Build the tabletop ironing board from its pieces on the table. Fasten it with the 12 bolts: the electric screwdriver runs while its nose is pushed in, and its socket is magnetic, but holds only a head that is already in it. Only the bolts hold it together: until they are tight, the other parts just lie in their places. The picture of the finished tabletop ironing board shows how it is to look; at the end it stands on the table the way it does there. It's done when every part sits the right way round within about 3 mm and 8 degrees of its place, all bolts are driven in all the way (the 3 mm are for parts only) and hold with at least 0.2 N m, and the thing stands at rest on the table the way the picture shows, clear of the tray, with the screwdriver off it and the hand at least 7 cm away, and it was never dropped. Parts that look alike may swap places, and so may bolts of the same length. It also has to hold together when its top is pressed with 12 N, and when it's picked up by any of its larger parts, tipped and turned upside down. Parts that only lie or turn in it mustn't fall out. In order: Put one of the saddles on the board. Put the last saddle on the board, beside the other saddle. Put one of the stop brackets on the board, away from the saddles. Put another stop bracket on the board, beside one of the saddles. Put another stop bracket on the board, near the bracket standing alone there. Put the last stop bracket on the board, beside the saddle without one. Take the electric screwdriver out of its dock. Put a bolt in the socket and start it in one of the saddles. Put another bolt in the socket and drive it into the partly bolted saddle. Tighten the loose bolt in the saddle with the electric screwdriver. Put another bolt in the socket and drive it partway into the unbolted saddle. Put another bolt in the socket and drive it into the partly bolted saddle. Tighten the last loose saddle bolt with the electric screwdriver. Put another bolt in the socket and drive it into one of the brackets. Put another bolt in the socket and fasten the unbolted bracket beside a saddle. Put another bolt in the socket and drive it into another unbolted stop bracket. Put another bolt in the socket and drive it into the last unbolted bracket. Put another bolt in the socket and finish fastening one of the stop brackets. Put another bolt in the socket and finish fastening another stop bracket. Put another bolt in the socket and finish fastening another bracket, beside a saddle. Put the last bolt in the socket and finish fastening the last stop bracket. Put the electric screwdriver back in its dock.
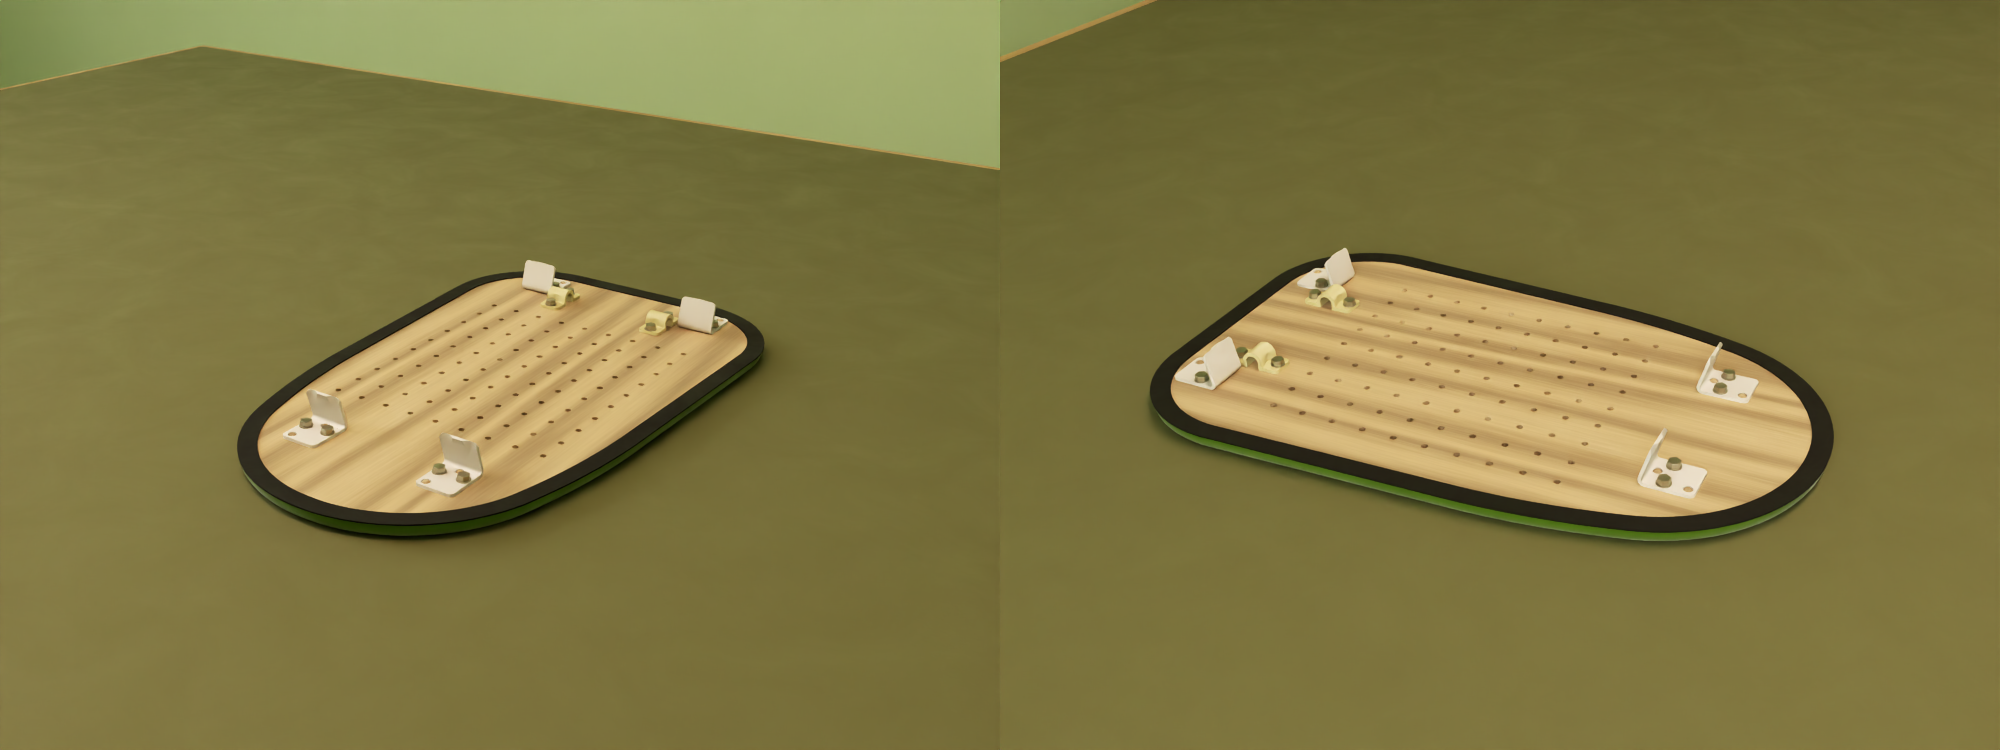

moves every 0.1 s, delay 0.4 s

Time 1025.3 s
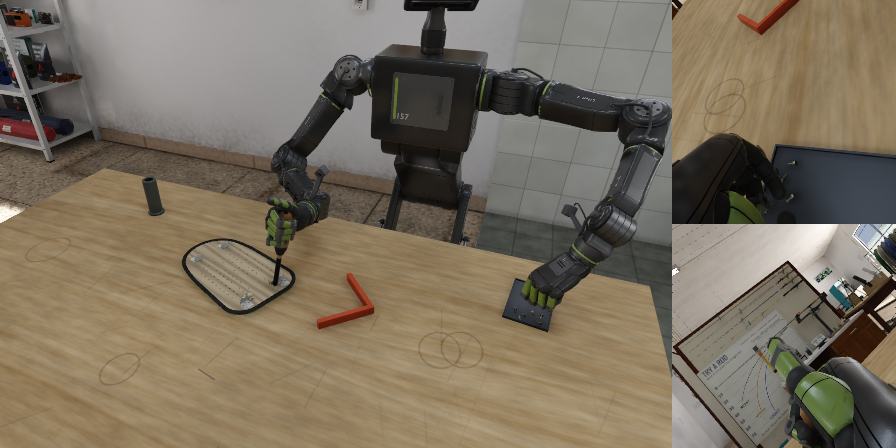C532 R477635448522498403408468479000t566595580i521533569m506529561r489527561l471544574e467652571 L613673439517598507598483503003t518466606i518440608m506457574r490460566l479461560e668591488

R507498501500500504500 L505499510507539500500
R504491502500500502500 L506498510509539502500
R502483501 L506496510510539504500
R500478501e493497495 L506497509511537505500
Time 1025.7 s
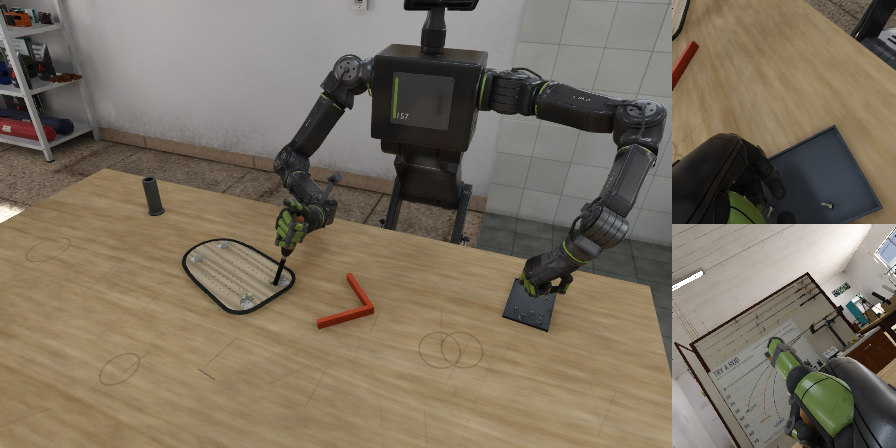C532 R483637448523500403413456480000t566595580i521533569m506529561r489527561l471544574e469652570 L615672443526597497582477447003t518466606i518440608m506457574r490460566l479461560e660590482

R500478502 L505502509511533505500e481504489
R500483502 L503509507509524504500
R499490502 L500515503504512502500
L500516502
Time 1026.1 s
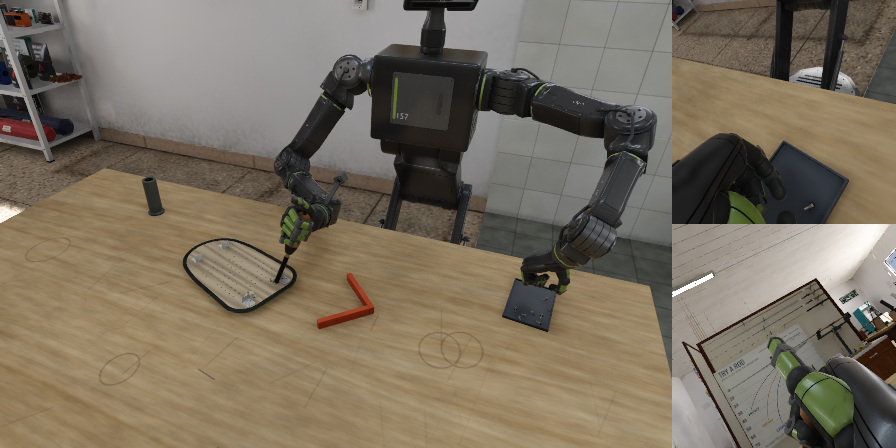C532 R485633448523500403414453480000t566595580i521533569m506529561r489527561l471544574e468652569 L618672447519598497539489409003t518466606i518440608m506457574r490460566l479461560e653593478

L500507501
hold
hold
hold
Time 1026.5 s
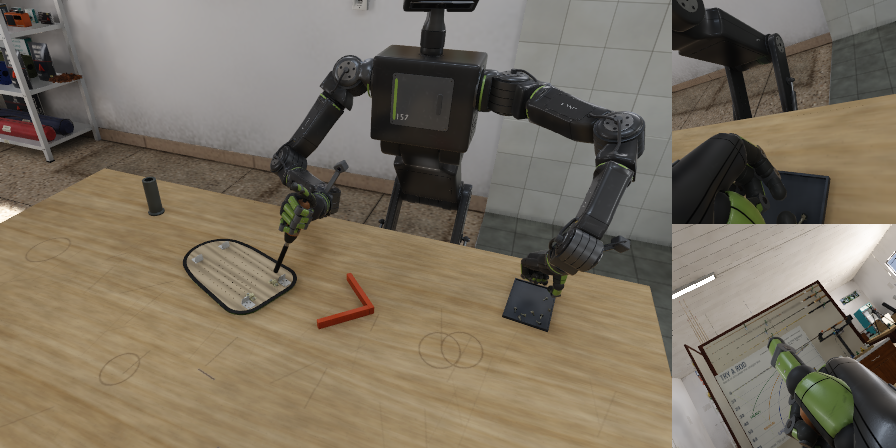C532 R485628449523501403414453480000t566595580i521533569m506529561r489527561l471544574e467651569 L619677449515599502511501401003t518466606i518440608m506457574r490460566l479461560e648595475

hold
hold
hold
hold
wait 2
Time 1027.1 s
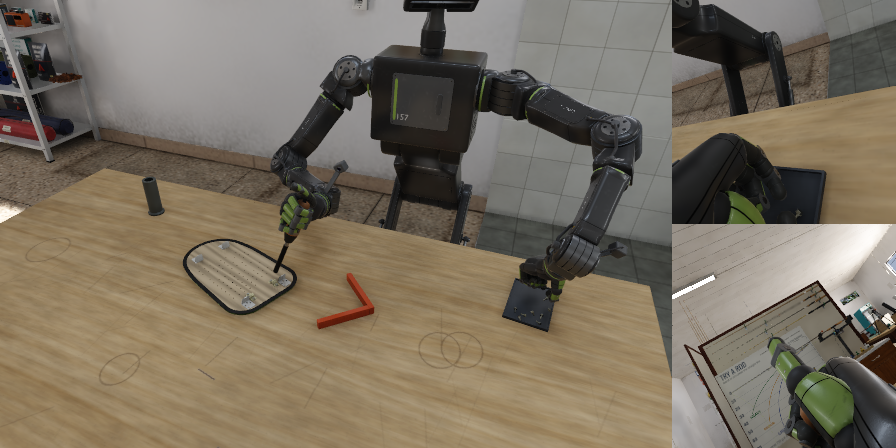C532 R485628449523500403414453480000t566595580i521533569m506529561r489527561l471544574e467651569 L619678449515599502511500401003t518466606i518440608m506457574r490460566l479461560e648596475

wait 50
L500499501
L500504500500503500500
L499508500500506500500
L499508500500505500500
L500506500
L500504501
L500503502
L500503501
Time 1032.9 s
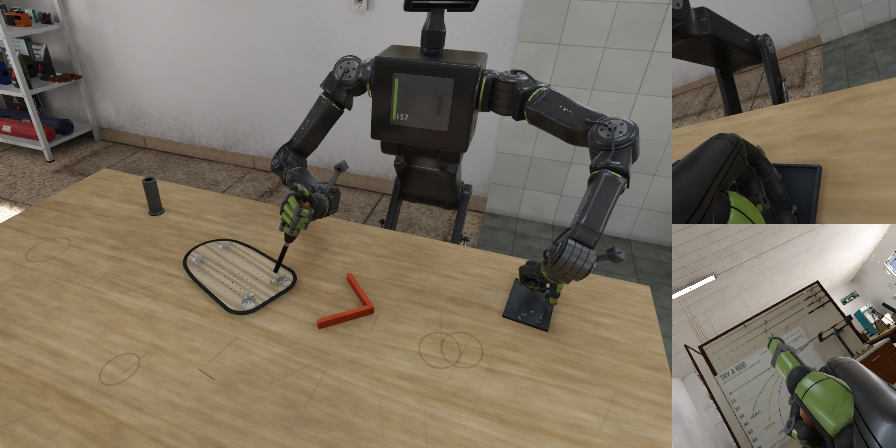C532 R485628449523500403414453480000t566595580i521533569m506529561r489527561l471544574e467651569 L619681448515599502506501400003t518466606i518440608m506457574r490460566l479461560e646597474

L499503501
L499502501
hold
L500502501
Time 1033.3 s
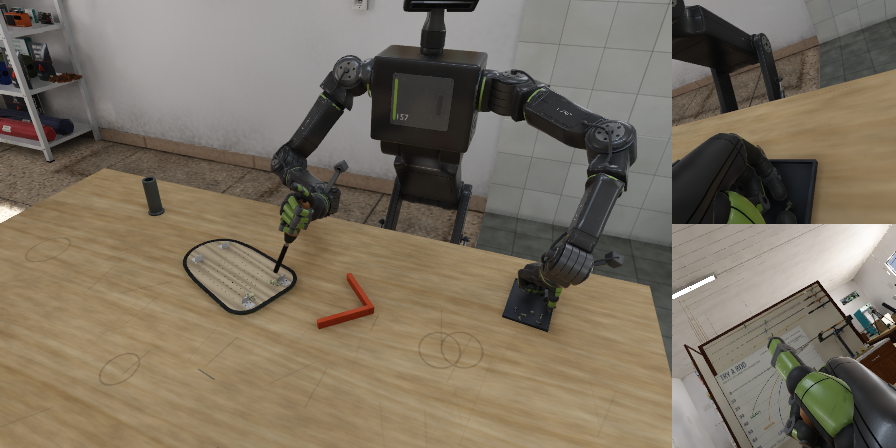C532 R485628449523500403414453480000t566595580i521533569m506529561r489527561l471544574e467651569 L619683448515599501505501400003t518466606i518440608m506457574r490460566l479461560e645598474

hold
hold
Lt499501501i499499501
hold
Lt499501502
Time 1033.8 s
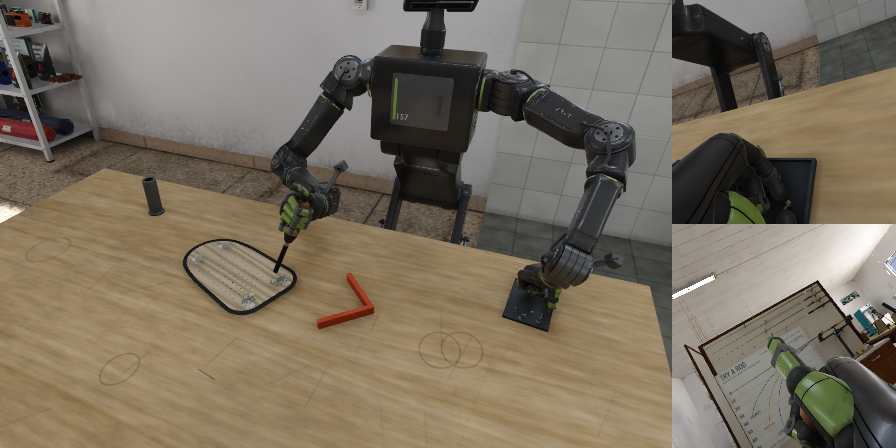C532 R485628449523500403414453480000t566595580i521533569m506529561r489527561l471544574e467651569 L619683448515599501505501400002t518466606i518440607m506457574r490460566l479461560e645599474

hold
Lt499498501i500502501
Lt500499500i500501500
Lt500497499i501504499m500500497r500500497l500500498
Lt501496498i501504498l501500497
Lt500497499m500500497r500500497
Lt500498500m500500497r500500497l501499497
Li500501500m500500497r500500497
Lt500499500m500500497r500500497l500500498
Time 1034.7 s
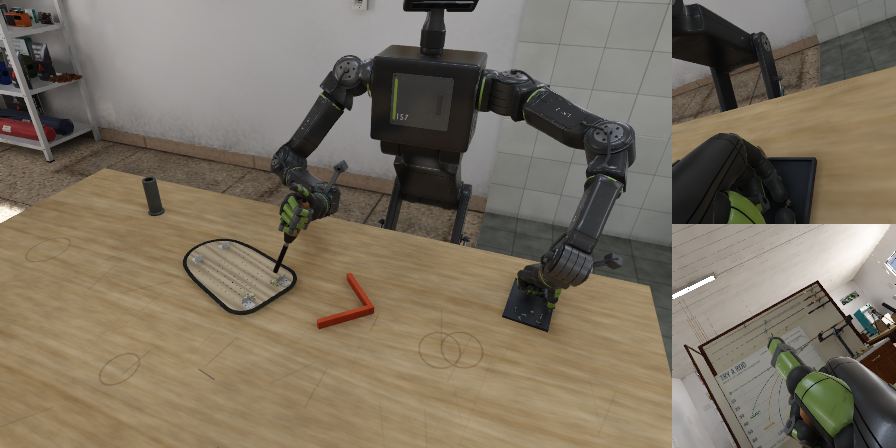C532 R485628449523500403414453480000t566595580i521533569m506529561r489527561l471544574e467651569 L619683448515599501505501400000t518463605i519443606m506457572r490460564l479461558e645599474

Li500501500m500500497r500500497l500500498
Lt500499500i500501500m500500497l500500498
Lm500500497r500499497l500499498
Lt500499501i500501501m500500497l500499498
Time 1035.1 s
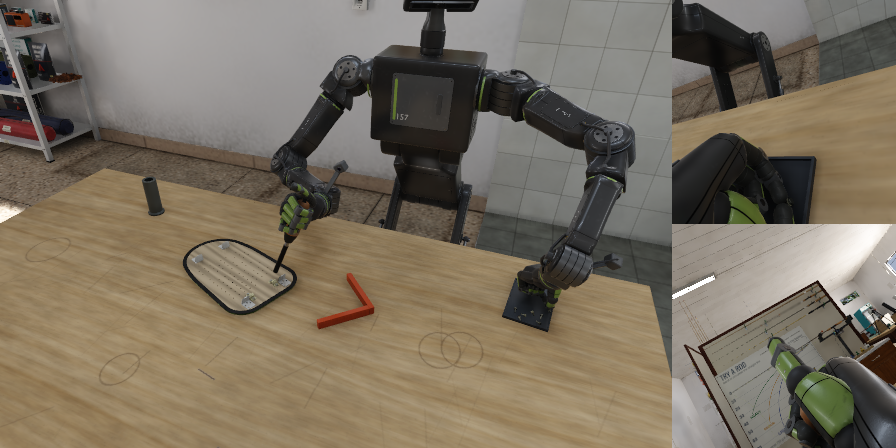C532 R485628449523500403414453480000t566595580i521533569m506529561r489527561l471544574e467651569 L619684448515599501505500400000t518461604i519445605m506457568r490460561l479460555e645599474

Lm500499498
Lt500498500i500502500r499499499l500499499
Lm500499499
L500500501m500499499r499498499l500499499
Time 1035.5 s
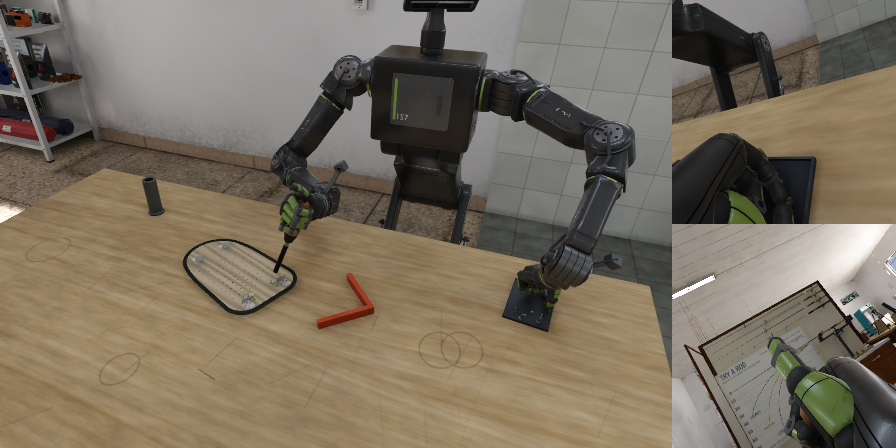C532 R485628449523500403414453480000t566595580i521533569m506529561r489527561l471544574e467651569 L619684448515599501505501400000t518460604i519446605m507457564r491459557l479460552e645599474

hold
L500499501
L500496501m500500501l500500501
L500492501t500499500i500501500m500500502r500500501
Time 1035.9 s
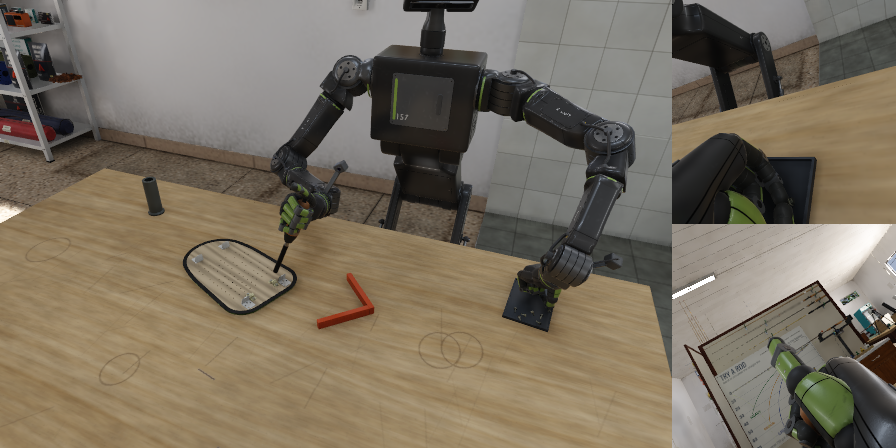C532 R485628449523500403414453480000t566595580i521533569m506529561r489527561l471544574e467651569 L619684448515599501505501400000t518460604i519446606m506455563r490458556l478458551e645599474

L499489501r500500502
L499487501m500501502l501501501
L500487501l501501501
L501491501l501501501
L500495501m500500501r500501501
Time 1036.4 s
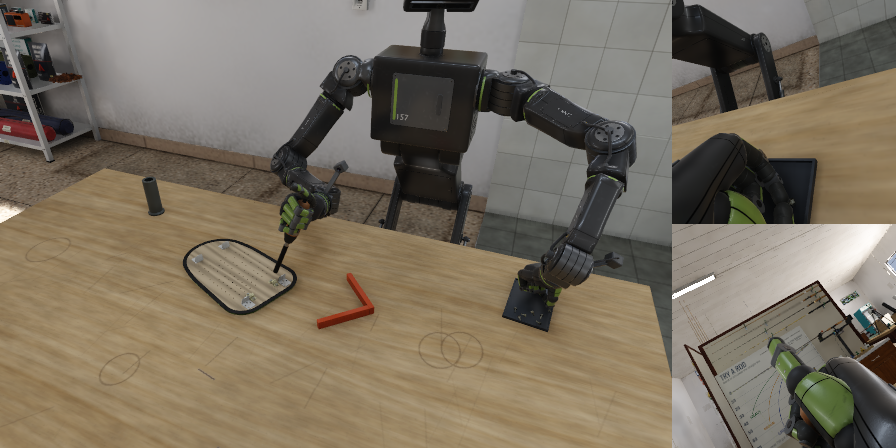C532 R485628449523500403414453480000t566595580i521533569m506529561r489527561l471544574e467651569 L619682448515599501505501400000t518460605i519446606m507455564r490457557l478458552e646597474

Ll500500501
Lm500500501
hold
Lm500500501
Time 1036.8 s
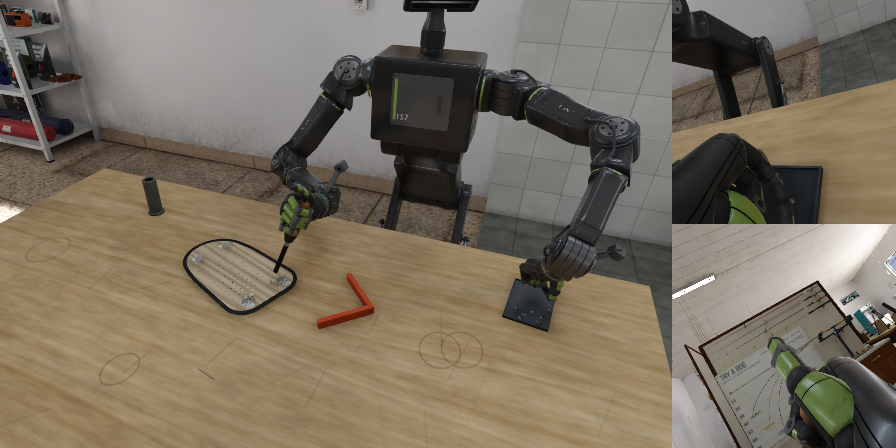C532 R485628449523500403414453480000t566595580i521533569m506529561r489527561l471544574e467651569 L619678448515599501505500400000t518460605i519446607m507456565r490458558l479459553e647596475

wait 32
Lt499499500
hold
hold
Lt500499500i500502499
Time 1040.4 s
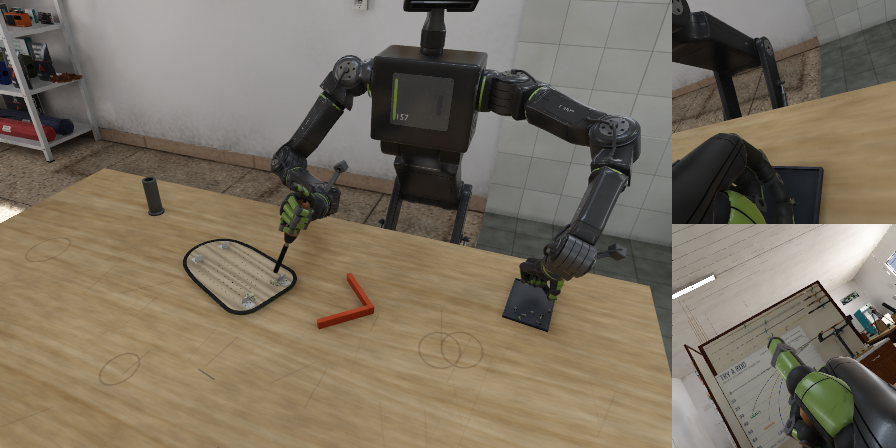C532 R485628449523500403414453480000t566595580i521533569m506529561r489527561l471544574e467651569 L619678448515599501505501400000t518460605i519446607m507456567r490458559l478459553e647596475

R503495504500499500500 L496498503501498500500
R509490509498499499500 L488496506503493501500
R517485515497498497500 L477493509505486501500
R525481518495497495500 L466491511507480502500
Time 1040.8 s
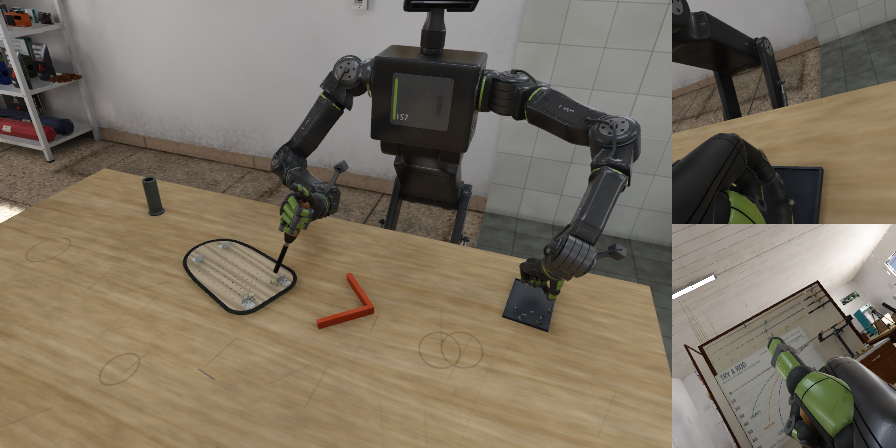C532 R485628449523500403414453480000t566595580i521533569m506529561r489527561l471544574e467651569 L619678448515599501505501400000t517460605i519446607m507456567r490458559l478459553e647596475

R530478521494496493500 L459490512510476502500
R533476524494496493500 L457490513512474502500e489506496
R534474526494496493500 L457489514514473501500
R533472526493496493500e513510497 L456489515516473499500
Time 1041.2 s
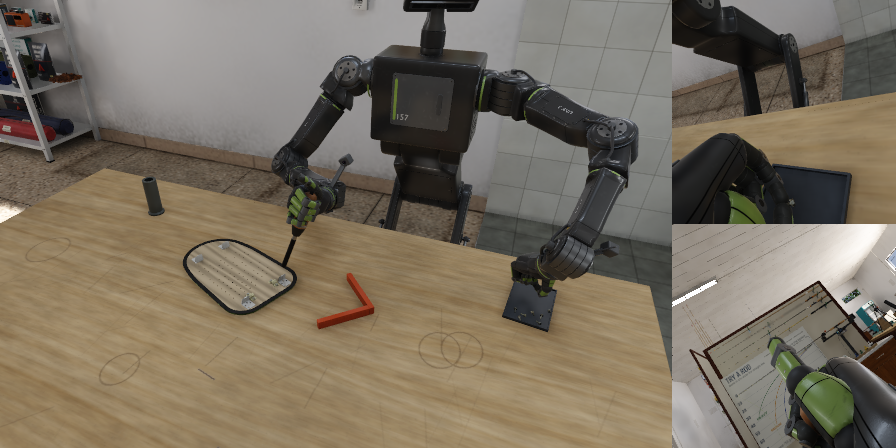C532 R492622454525494403413456480000t566595580i521533569m506529561r489527561l471544574e469653570 L609676452512599511524508403000t517460605i519446607m507456567r490458559l478459553e645597474

R532472527493496494500 L456489515518473498500
R532471527493496494500 L456487514520474498500
R533471527493496493500 L456486513522474497500
R533473526493496493500 L458486512524474495500e493508499
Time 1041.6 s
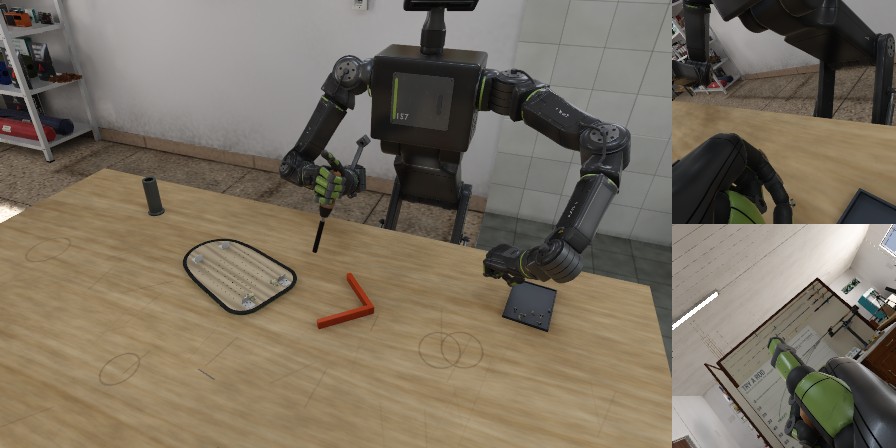C532 R507611464530482406409464478000t566595580i521533569m506529561r489527561l471544574e474657571 L591671459504594534559526423000t517460605i519446607m507456567r490458559l478459553e641600473

R533474525493496493500 L459486510526475495500
R535475525493496493500e529508488 L459488509527476494500
R535477524494496493500 L459491509529477493500
R532476522494496494500 L460491510530478493500
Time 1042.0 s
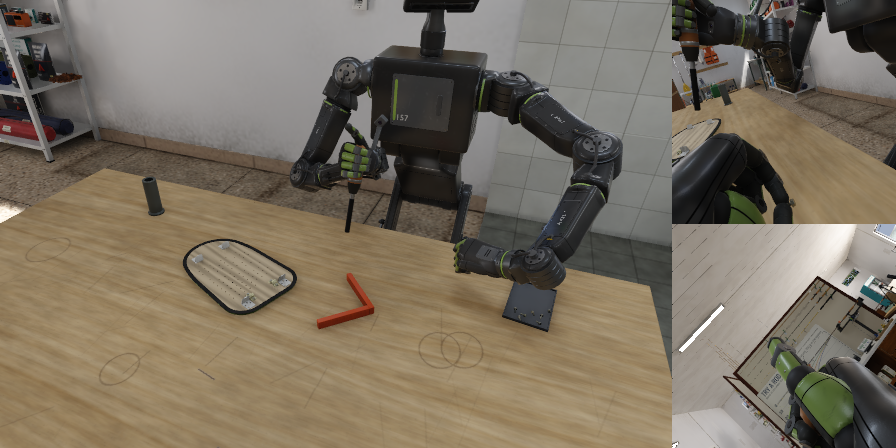C532 R522599474532469410407470477000t566595580i521533569m506529561r489527561l471544574e484661568 L572665465491578562584540462000t517460605i519446607m507456567r490458559l478459553e638604473

R526477519494496495500 L462491510530480494500
R519482514495497496500 L463492510529481494500
R511489509 L468492508525484494500
R504495504 L477493506518489496500e499502500
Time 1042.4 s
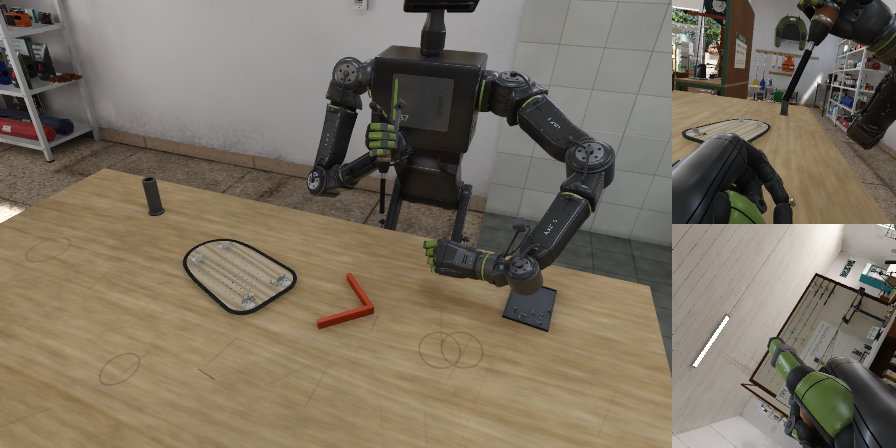C532 R537589484533458416406478474000t566595580i521533569m506529561r489527561l471544574e497664563 L554660470473549583593536509000t517460605i519446607m507456567r490458559l478459553e636610473

L486495505511493497500
R499498501
hold
Lt501499499
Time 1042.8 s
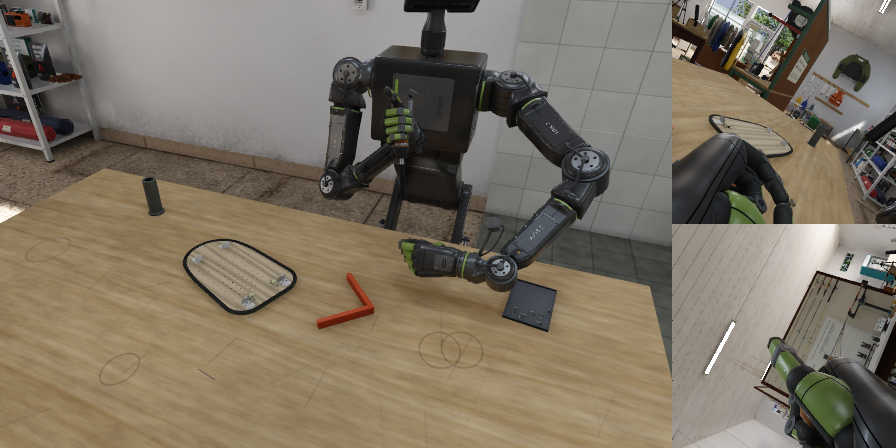C532 R543584488534453419406480473000t566595580i521533569m506529561r489527561l471544574e503664560 L540656473457520588590518539000t517460605i519446607m507456567r490458559l478459553e635613474

hold
hold
hold
hold
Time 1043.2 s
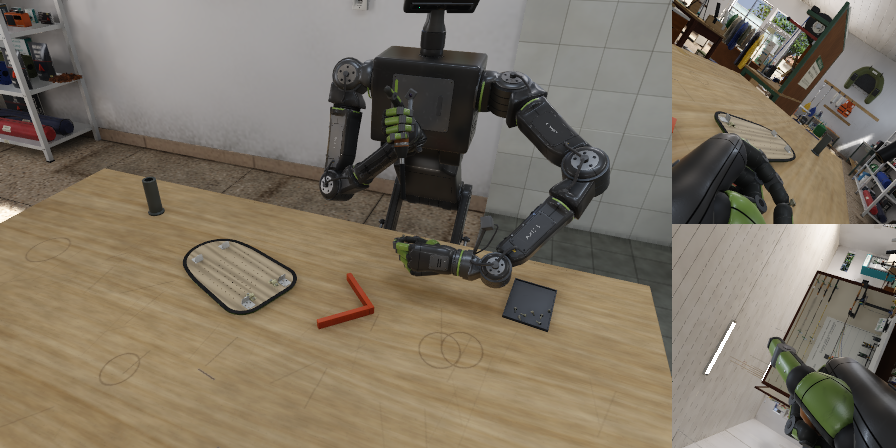C532 R542584488534453419406480473000t566595580i521533569m506529561r489527561l471544574e503664560 L539655474455517588589515543000t517460605i519446607m507456567r490458559l478459553e635613474

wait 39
R500501501 L499499501500501500500
R501508497 L499498501500505498500
R501517493 L499498501501510496500
R499526490 L498497500501515494500
R498529489e488500509 L498498500501517493500
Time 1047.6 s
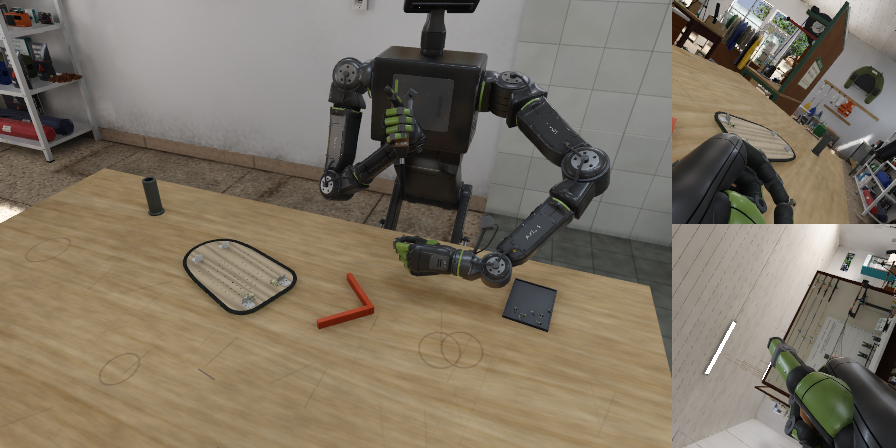C532 R542584488534453419406480473000t566595580i521533569m506529561r489527561l471544574e503664560 L539655474455518588589515543000t518460605i519446607m507456567r490458559l478459553e635613473

R499522492 L498497501500515494500
R500512496 L499498502500511496500
R501506498500500500500
R501502499
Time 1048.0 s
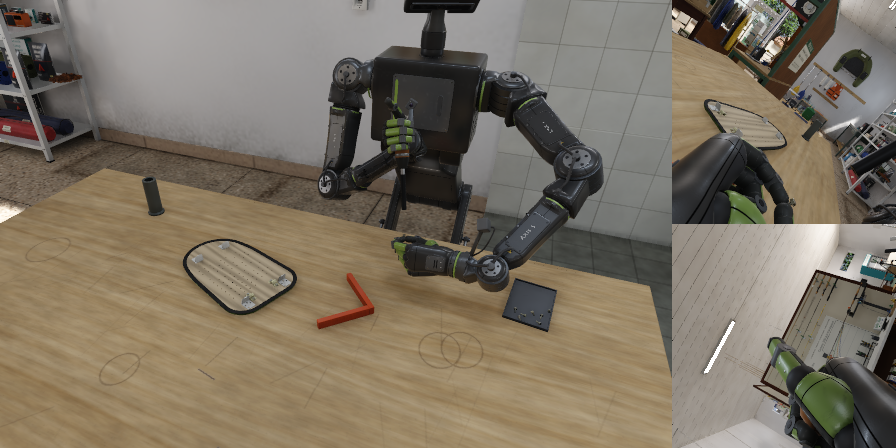C532 R543593484534453419406480473000t566595580i521533569m506529561r489527561l471544574e500665564 L539655474472519594596509527000t518460605i519446607m507456567r490458559l478459553e625610471

hold
R500499501
L499499501
hold
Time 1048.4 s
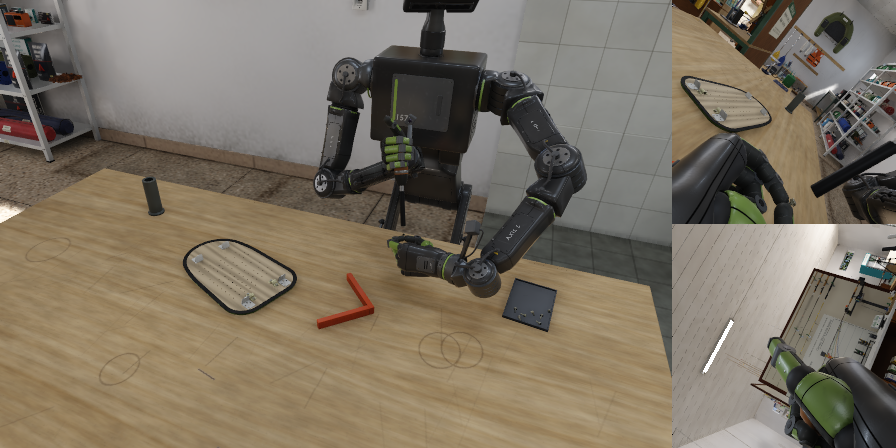C532 R543598482534452419406480473000t566595580i521533569m506529561r489527561l471544574e499665565 L539655474485520597599504515000t518460605i519446607m507456567r490458559l478459553e620610470

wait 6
Li500501500
hold
hold
hold
hold
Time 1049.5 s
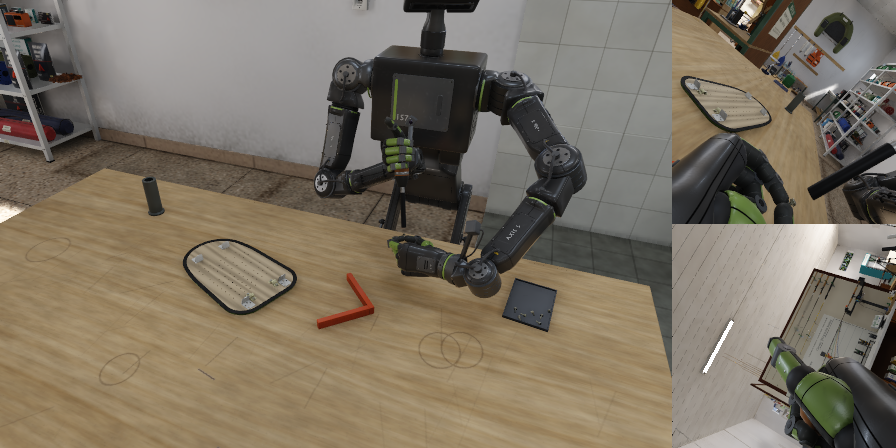C532 R543599481534452419406480473000t566595580i521533569m506529561r489527561l471544574e499665565 L539655474485520597599504515000t518460605i519446607m507456567r490458559l478459553e620610470

hold
hold
hold
hold
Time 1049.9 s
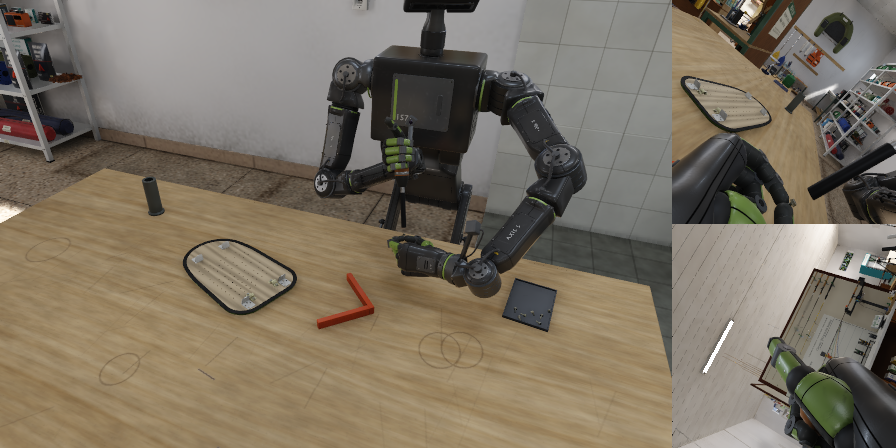C532 R543599481534452419406480473000t566595580i521533569m506529561r489527561l471544574e499665565 L539655474485520597599504515000t518460605i519446607m507456567r490458559l478459553e620610470

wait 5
Li500502499
hold
hold
Lt500498500
hold
hold
hold
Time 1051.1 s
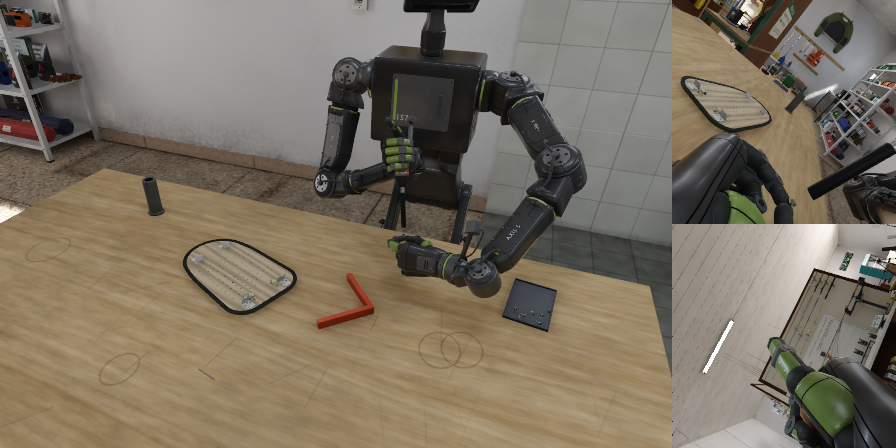C532 R543599481534452419406480473000t566595580i521533569m506529561r489527561l471544574e499665565 L539655474485520597599504515000t518460605i519447607m507456567r490458559l478459553e620610470

hold
hold
hold
hold
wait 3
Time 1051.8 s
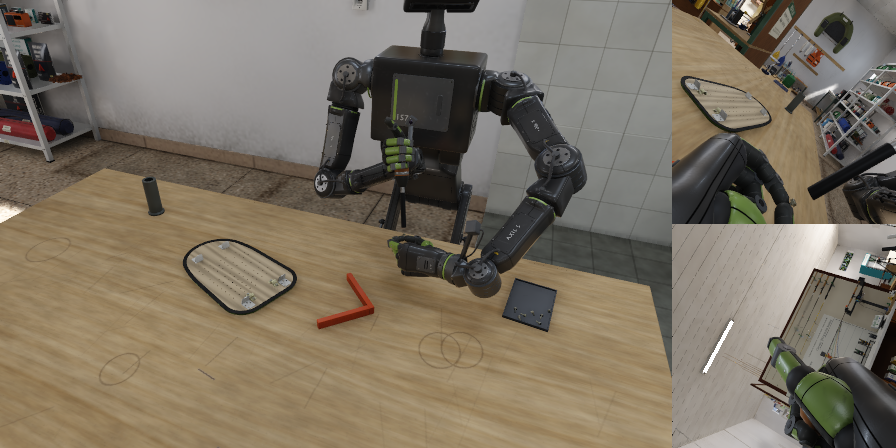C532 R543599481534452419406480473000t566595580i521533569m506529561r489527561l471544574e499665565 L539655474485520597599504515000t518460606i519447607m507456567r490458559l478459553e620610470

hold
hold
Lt500498499
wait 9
R500499501
R500500500
R500503499
R500504499
R500505499
R500503499
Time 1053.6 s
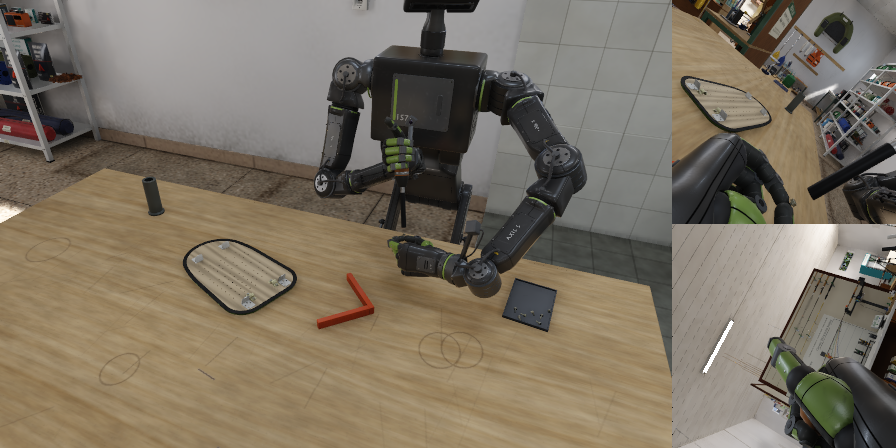C532 R543599481534452419406480473000t566595580i521533569m506529561r489527561l471544574e499665565 L539655474485520597599504515000t518460606i519447607m507456567r490458559l478459553e620610470

R499501500
hold
hold
hold
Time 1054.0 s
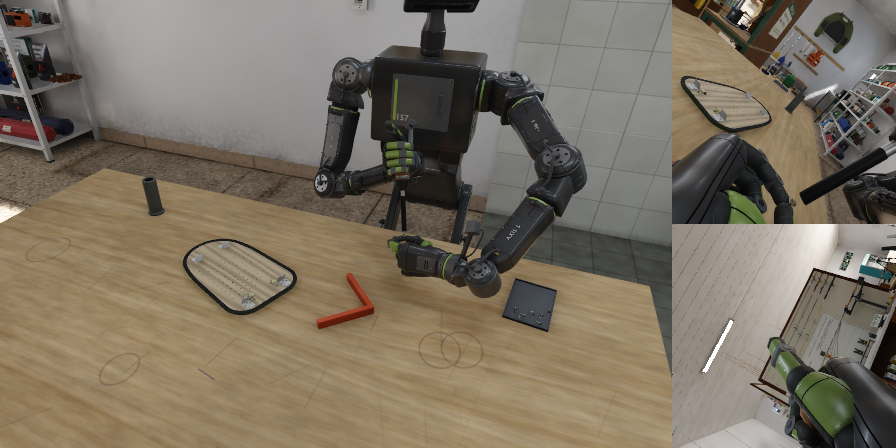C532 R543601480534452419406480473000t566595580i521533569m506529561r489527561l471544574e499665565 L539655474485520597599504515000t518460606i519447607m507456567r490458559l478459553e620610470

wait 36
R500500500
R499502500
R499501500
hold
hold
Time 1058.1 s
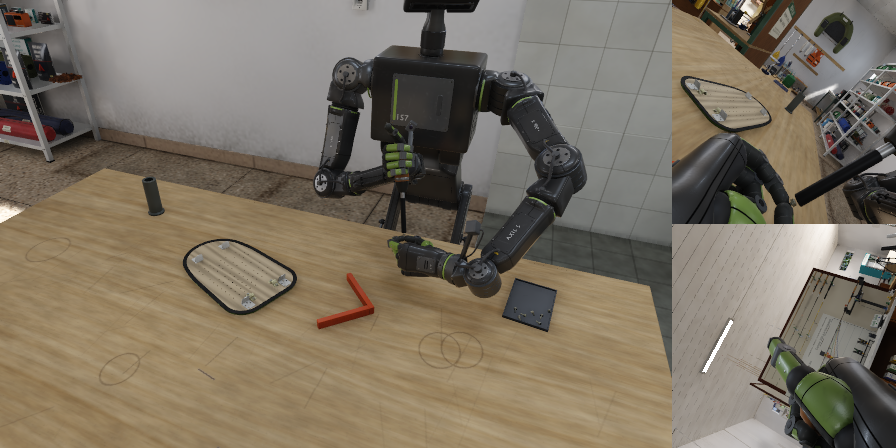C532 R543602480534452419406480473000t566595580i521533569m506529561r489527561l471544574e499665565 L539655474485520597599504515000t518460606i519447607m507456567r490458559l478459553e620610470

hold
hold
hold
hold
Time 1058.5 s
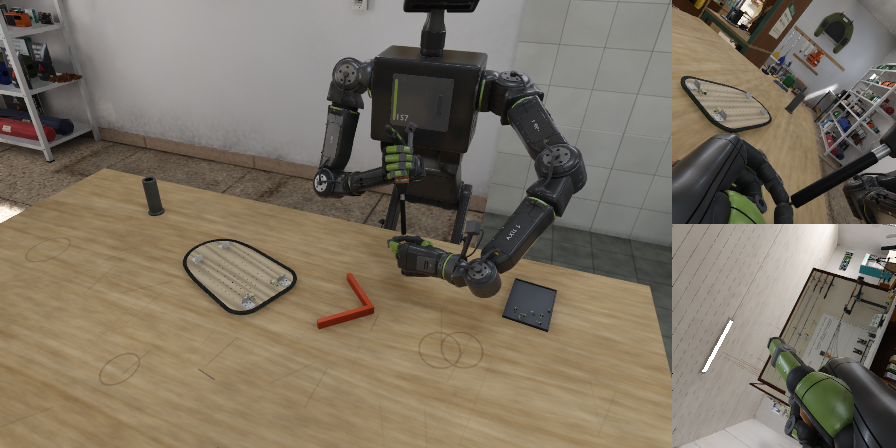C532 R543602479534452419406480473000t566595580i521533569m506529561r489527561l471544574e499665565 L539655474485520597599504515000t518459606i519446607m507456567r490458559l478459553e620610470

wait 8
L500498501500499501500
L500498502500493503500
L500498502500489505500
L501498502499490505500
hold
L499498501500504498500i500502499
L498498501501513493500
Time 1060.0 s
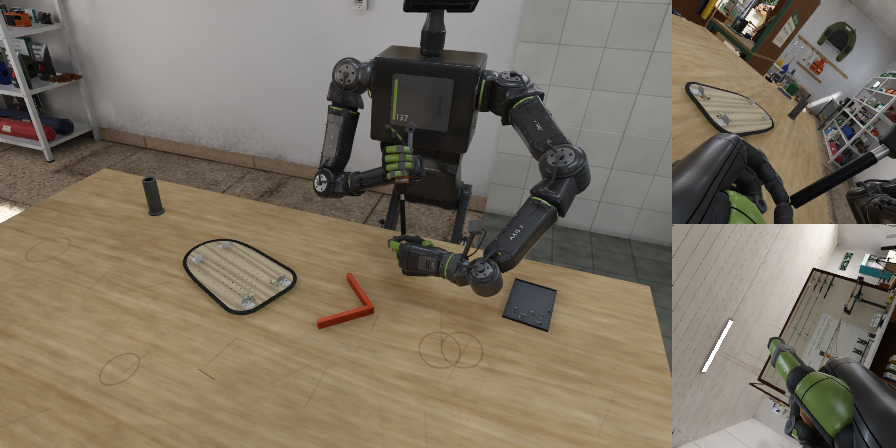C532 R543602479534452419406480473000t566595580i521533569m506529560r489527561l471544574e499665565 L539654474476519595597508523000t518459606i519446607m507456567r490458559l478459553e625610471

L497498501501517491500
L497498501501516492500
L498499502500513494500
L500499502500509496500
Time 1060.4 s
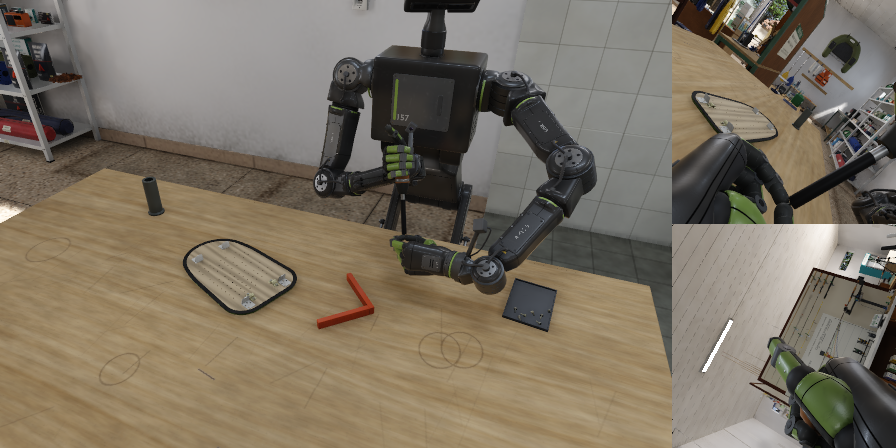C532 R543602479534452419406480473000t566595580i521533569m506529560r489527561l471544574e499665565 L539654474480519596598506519000t518459606i519446607m507456567r490458559l478459553e622610471

L500500501
L500502500500500500500
L500504499499495502500
L501505498499491504500
